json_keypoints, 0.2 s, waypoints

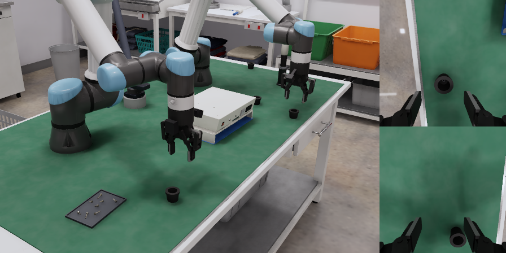R 536 -398 108, 0 1 -100, 100 -5 0, 65. L 637 266 99, 0 0 -100, -100 4 0, 65. Camera 1165 -1284 704, -51 75 -43, 83 56 1
{"right": {"points": [535.9, -399.5, 227.9, 493.2, -395.7, 108.0, 578.1, -399.9, 107.8]}, "left": {"points": [637.2, 266.5, 218.7, 594.3, 268.1, 98.8, 679.7, 264.6, 98.6]}}

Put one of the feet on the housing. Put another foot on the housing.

{"right": {"points": [556.5, -442.5, 223.7, 514.5, -439.3, 103.6, 599.3, -444.0, 103.8]}, "left": {"points": [636.7, 265.9, 219.1, 594.1, 267.8, 99.1, 679.4, 264.3, 99.1]}}
